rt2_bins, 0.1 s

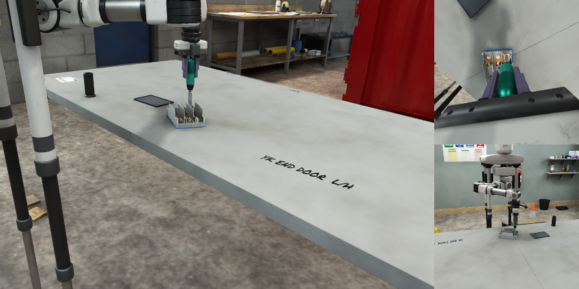R 705 -29 916, 0 0 -100, 97 -26 0, 30. Base. Camera -193 -1081 1210, 65 65 -38, 72 -69 4

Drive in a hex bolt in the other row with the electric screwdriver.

0 128 128 128 128 128 128 254 128 128 128
